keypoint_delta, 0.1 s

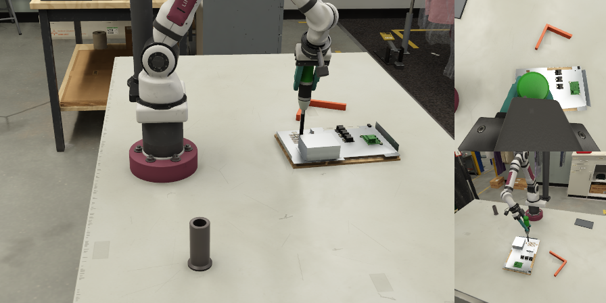R 210 560 1439, -3 86 50, 100 1 6, 33. Camera 1496, 1 47 89, 100 -2 0

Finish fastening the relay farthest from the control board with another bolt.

R500503499510499501491499500
